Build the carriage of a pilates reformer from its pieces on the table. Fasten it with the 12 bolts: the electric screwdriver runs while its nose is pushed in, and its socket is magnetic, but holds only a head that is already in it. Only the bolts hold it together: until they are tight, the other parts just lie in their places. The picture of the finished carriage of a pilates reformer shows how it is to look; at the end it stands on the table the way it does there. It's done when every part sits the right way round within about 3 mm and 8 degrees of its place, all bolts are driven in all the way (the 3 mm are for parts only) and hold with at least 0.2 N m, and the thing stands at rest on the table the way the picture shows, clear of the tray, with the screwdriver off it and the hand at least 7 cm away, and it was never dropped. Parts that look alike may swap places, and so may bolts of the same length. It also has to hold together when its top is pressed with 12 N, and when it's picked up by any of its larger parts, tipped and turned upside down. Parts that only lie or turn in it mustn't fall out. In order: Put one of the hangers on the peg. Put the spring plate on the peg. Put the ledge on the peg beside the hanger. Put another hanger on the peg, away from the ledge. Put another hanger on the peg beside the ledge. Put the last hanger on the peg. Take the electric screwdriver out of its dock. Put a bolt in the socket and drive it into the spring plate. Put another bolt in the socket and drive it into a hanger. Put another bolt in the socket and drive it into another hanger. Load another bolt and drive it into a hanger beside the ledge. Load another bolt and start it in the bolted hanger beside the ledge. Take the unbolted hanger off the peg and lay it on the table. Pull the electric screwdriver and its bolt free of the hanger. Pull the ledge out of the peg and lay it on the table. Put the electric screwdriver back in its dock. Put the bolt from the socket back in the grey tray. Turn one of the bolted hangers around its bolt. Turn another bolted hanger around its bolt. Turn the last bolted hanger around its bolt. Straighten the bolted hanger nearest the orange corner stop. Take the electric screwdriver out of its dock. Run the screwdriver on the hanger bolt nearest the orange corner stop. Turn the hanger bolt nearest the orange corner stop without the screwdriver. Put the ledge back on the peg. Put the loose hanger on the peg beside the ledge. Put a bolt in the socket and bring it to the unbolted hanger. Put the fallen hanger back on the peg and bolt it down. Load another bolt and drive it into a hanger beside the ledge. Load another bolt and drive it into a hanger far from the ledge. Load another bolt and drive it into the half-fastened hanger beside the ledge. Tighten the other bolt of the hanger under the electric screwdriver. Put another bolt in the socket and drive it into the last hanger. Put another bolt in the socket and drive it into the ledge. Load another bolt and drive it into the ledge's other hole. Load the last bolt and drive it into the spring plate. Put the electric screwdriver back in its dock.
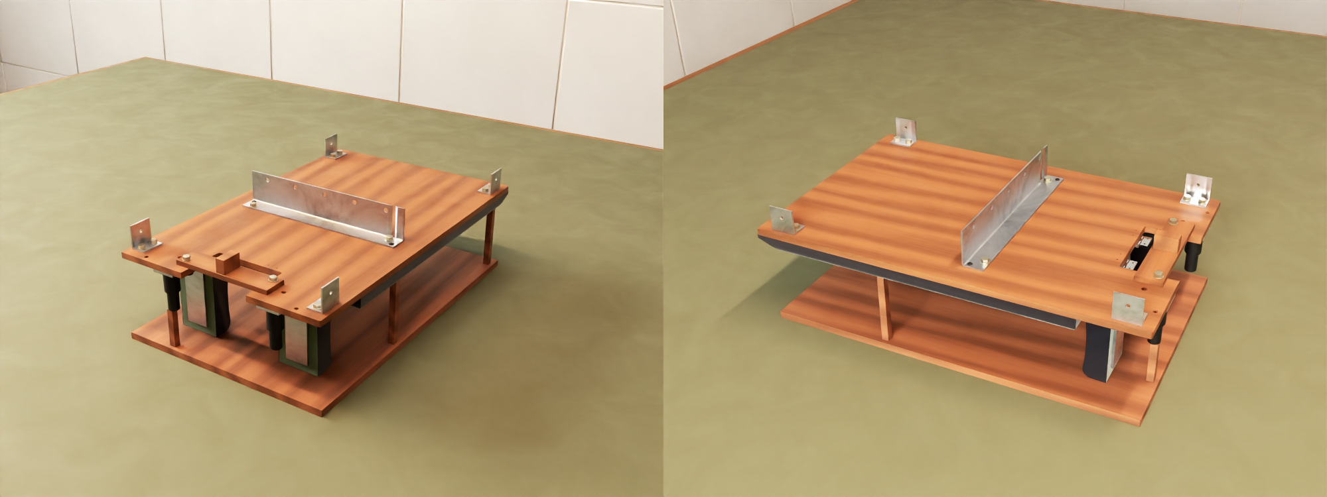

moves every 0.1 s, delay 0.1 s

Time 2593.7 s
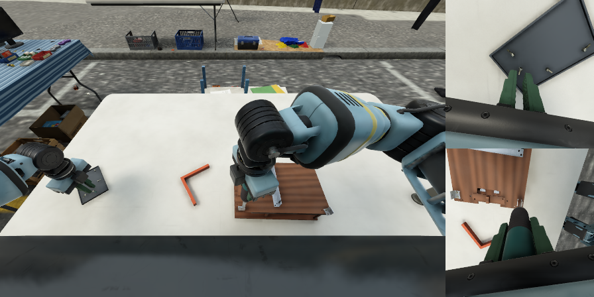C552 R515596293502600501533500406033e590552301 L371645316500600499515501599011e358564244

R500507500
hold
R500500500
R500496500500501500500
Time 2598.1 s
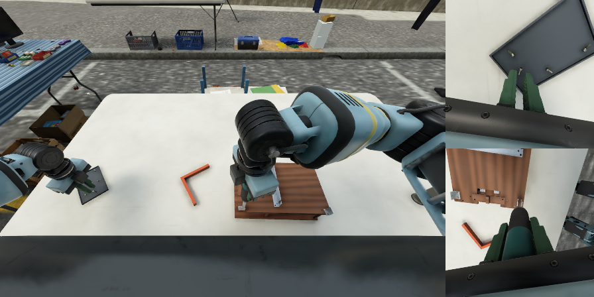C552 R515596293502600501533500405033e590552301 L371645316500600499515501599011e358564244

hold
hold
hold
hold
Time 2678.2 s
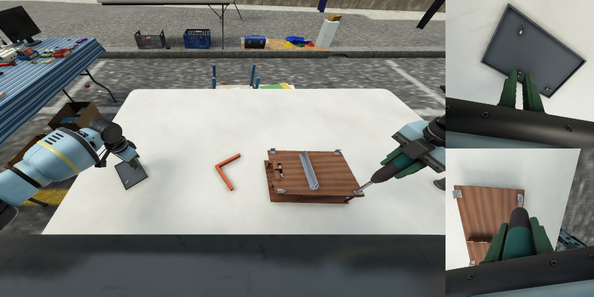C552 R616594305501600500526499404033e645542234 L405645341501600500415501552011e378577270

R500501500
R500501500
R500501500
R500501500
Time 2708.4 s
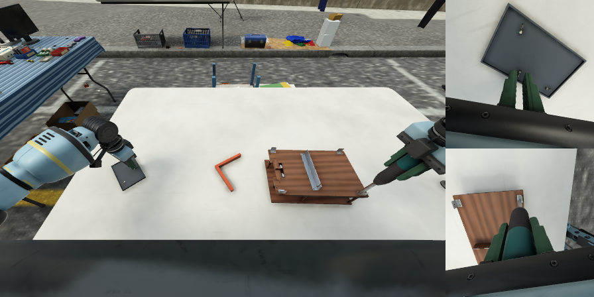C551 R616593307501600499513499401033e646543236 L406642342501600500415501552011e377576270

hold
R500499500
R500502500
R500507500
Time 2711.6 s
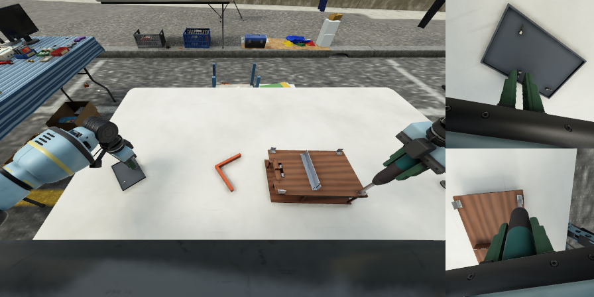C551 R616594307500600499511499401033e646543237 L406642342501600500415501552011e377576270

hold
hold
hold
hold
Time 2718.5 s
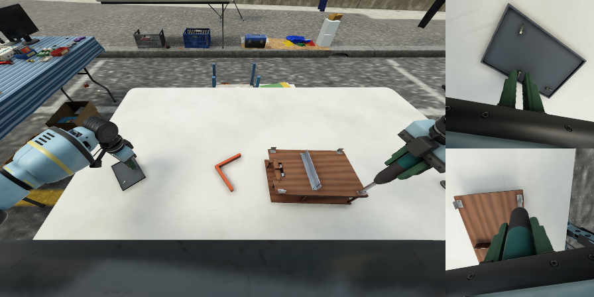C551 R616592307501600499511499401033e646543237 L406642342500600500415501552011e377576270

R501495500
R503496500
R504497500
R505498500
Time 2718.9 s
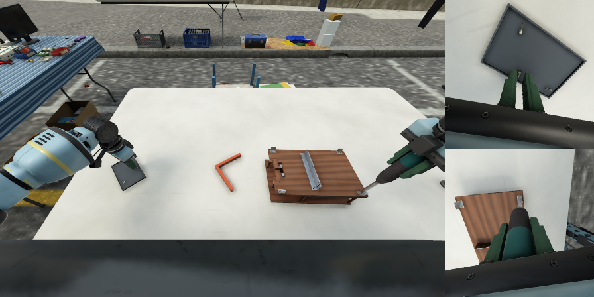C551 R618591307501600499511499401033e646543237 L406642342501600500415501552011e377576270

R505499500
R504499500
R503500499
R501502499
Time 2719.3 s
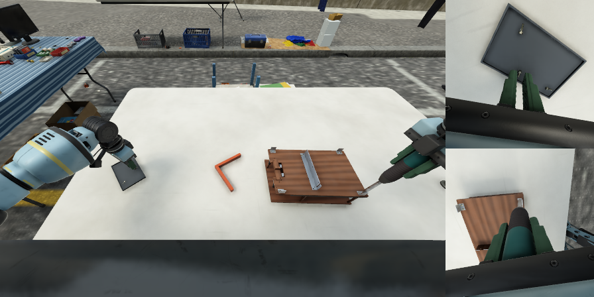C551 R619591307501600499511499401033e646542236 L406642342501600500415501552011e377576270

R500503500
R500502500
R500501500
R500499500
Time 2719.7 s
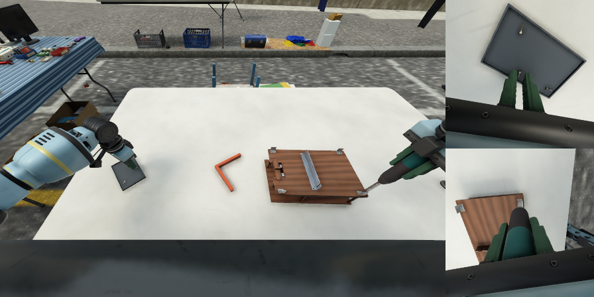C551 R619592307501600499511499401033e646543236 L406642342501600500415501552011e377576270

hold
hold
hold
hold
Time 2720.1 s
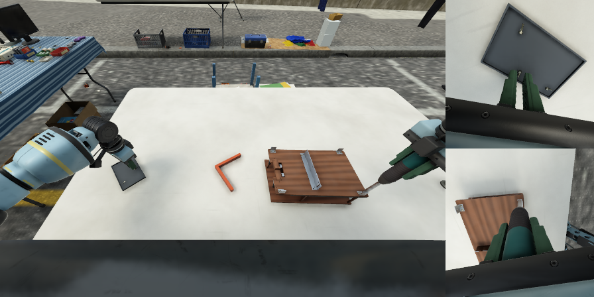C551 R619592307500600499511499401033e646543236 L406642342500600500415501552011e377576270

hold
hold
hold
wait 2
R499500500
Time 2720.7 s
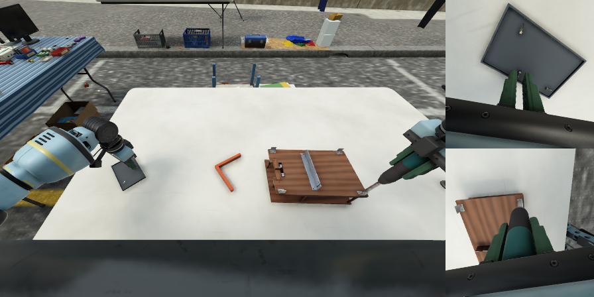C551 R619592307500600499511499401033e646543236 L406642342501600500415501552011e377576270

R499503500
R500505500
hold
R500501500
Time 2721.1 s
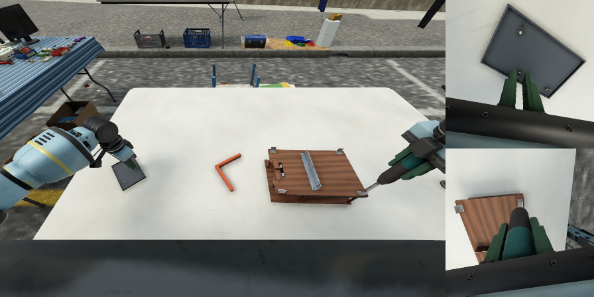C551 R619593307501600499511499401033e646543236 L406642342501600500415501552011e377576271

R500499500
R500498500
hold
hold
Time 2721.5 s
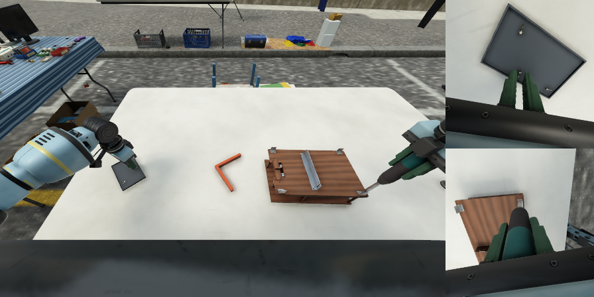C551 R619593307501600499511499401033e646543236 L406642342501600500415501552011e377576270

hold
hold
hold
hold
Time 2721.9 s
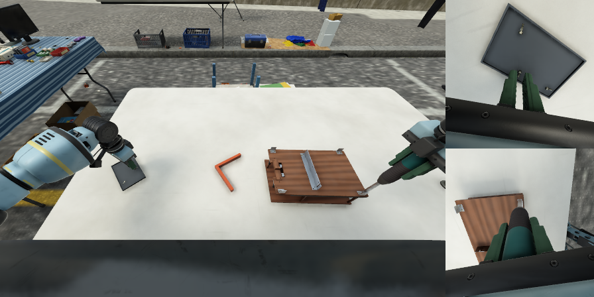C551 R619593307501600499511499401033e646543236 L406642342501600500415501552011e377576270

hold
hold
hold
R500501500
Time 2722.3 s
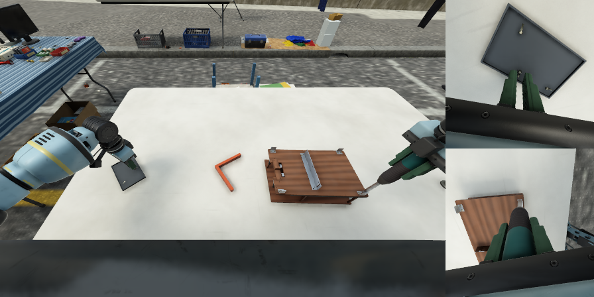C551 R619593307501600499511499401033e646543236 L406642342500600500415501552011e377576270

R500507499
R500513499
hold
R500507500
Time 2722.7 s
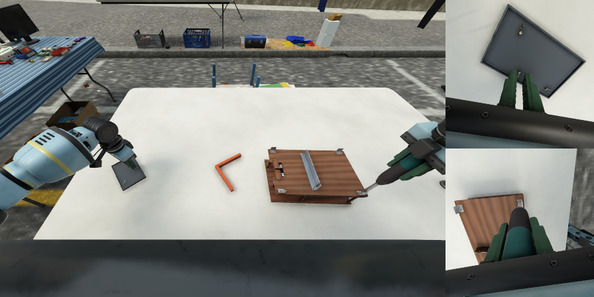C551 R619594307501600500511499401033e646543236 L406642342501600500415501552011e377577271

R501503500
R501500499
R500498499
R500497499499501499500
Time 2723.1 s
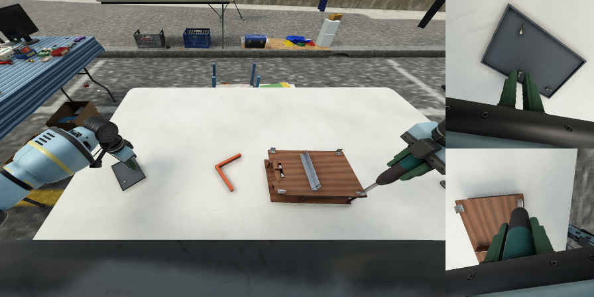C551 R619594307500600499511499401033e646543235 L406642342501600500415501552011e377576270

hold
hold
hold
hold
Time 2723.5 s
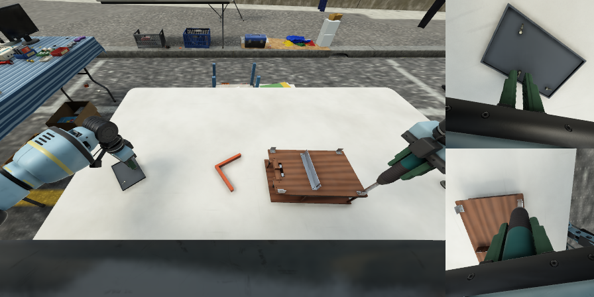C551 R619593307501600499511499401033e646543236 L406642342501600500415501552011e377576270

hold
hold
R501499499
R501498499
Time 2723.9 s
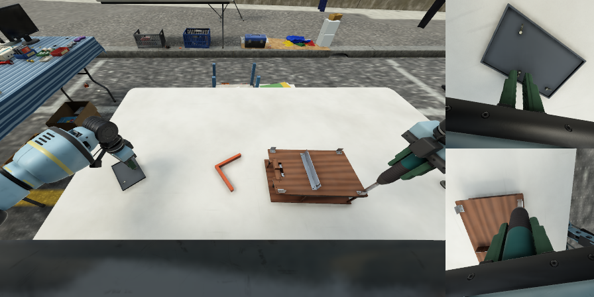C551 R619593307501600499511499401033e646543236 L406642342501600500415501552011e377576270

hold
R500499499
hold
hold
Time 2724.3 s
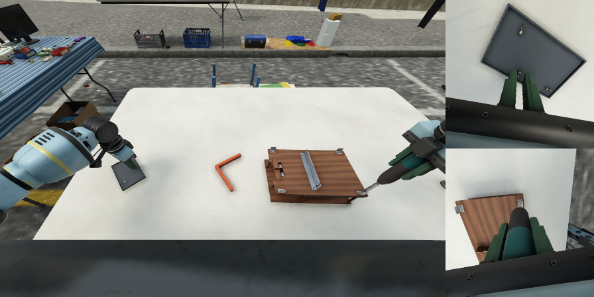C551 R619593307501600499511499401033e646543235 L406642342501600500415501552011e377576270

hold
hold
hold
hold
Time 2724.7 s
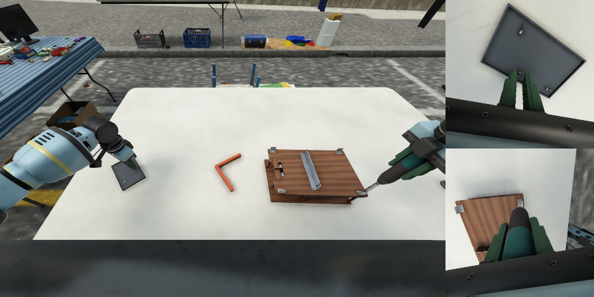C551 R619593307501600499511499401033e646543235 L406642342501600500415501552011e377576270

hold
hold
hold
hold
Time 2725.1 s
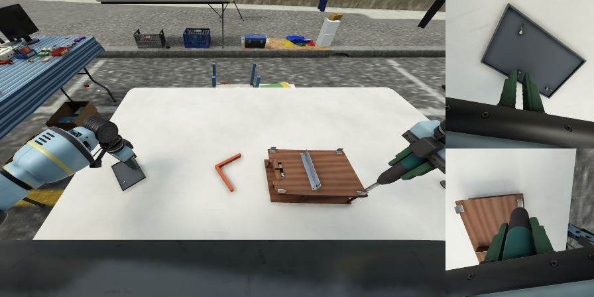C551 R619593307501600499511499401033e646543235 L406642342501600500415501552011e377576270

hold
hold
R500504499
R500510500
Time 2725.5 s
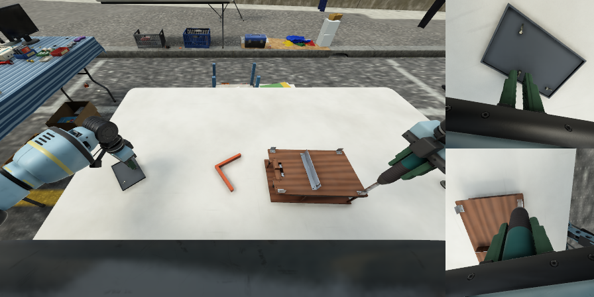C551 R619593307501600500511499401033e646543235 L406642342501600500415501552011e377576270

R500511500
R501507499
R501506499
R501505499499501500500
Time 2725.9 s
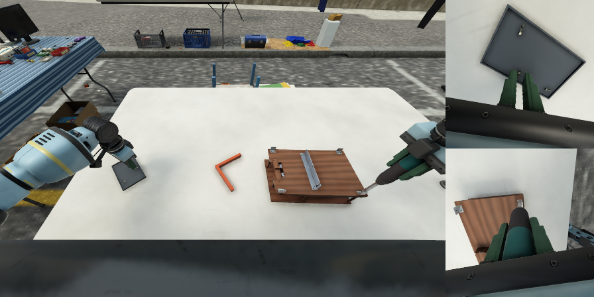C551 R619594307501600499511499401033e646543236 L406642342501600500415501552011e377577271

R500502499
R500499499
R500499499
hold
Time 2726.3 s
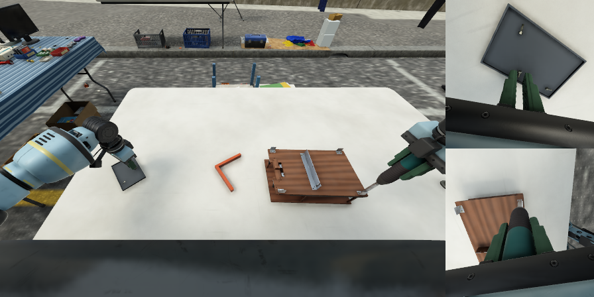C551 R619593307501600499510499400033e646543236 L406642342501600500415501552011e377576271

R501501499
hold
hold
hold
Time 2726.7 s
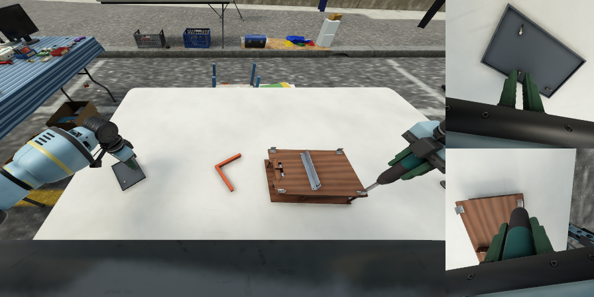C551 R619593307500600499510499400033e646543236 L406642342501600500415501552011e377576270

hold
hold
R500500499
R500499499
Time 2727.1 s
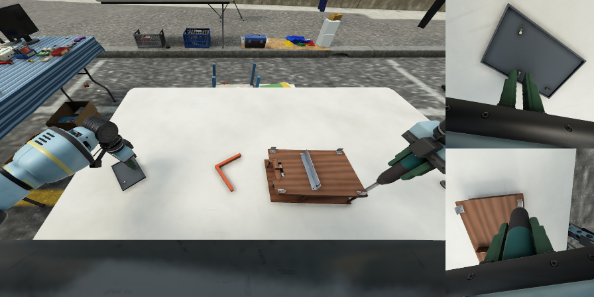C551 R619593307501600499510499400033e646543236 L406642342501600500415501552011e377576270

R500498500
hold
hold
R500499499
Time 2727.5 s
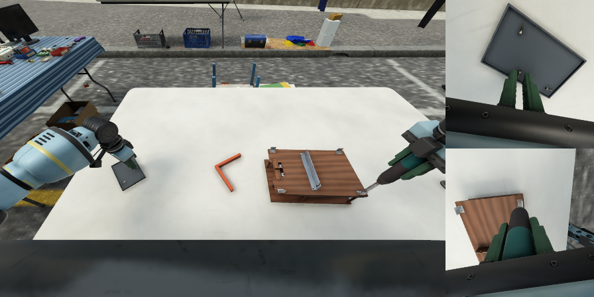C551 R619593307501600499510499400033e646543236 L406642342500600500415501552011e377576270

hold
R500500499
hold
hold
